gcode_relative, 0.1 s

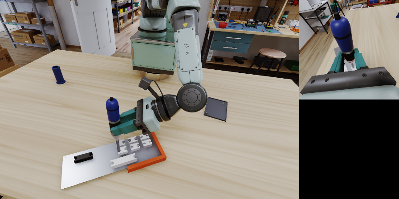R 609 8 904, 23 -86 -46, -97 -25 -1, 32. Camera 897 161 1247, -77 -16 -61, -23 97 3

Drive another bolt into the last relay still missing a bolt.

G91 G1 X0.0 Y0.0 Z0.0 A0.0 B0.0 C0.0 S0.4
